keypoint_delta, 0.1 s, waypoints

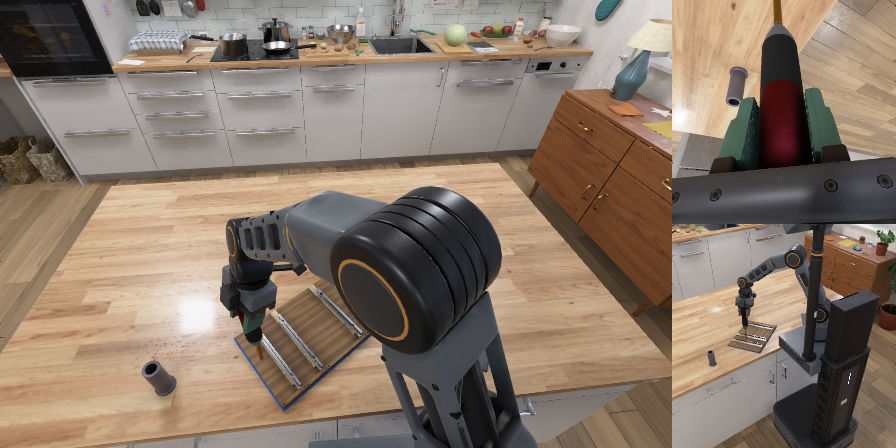R -172 556 340, -20 97 -16, 70 3 -71, 35. Base. Camera 829, 0 68 73, 100 0 0

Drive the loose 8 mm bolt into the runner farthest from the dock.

R539519504524500474476498524 B500500500
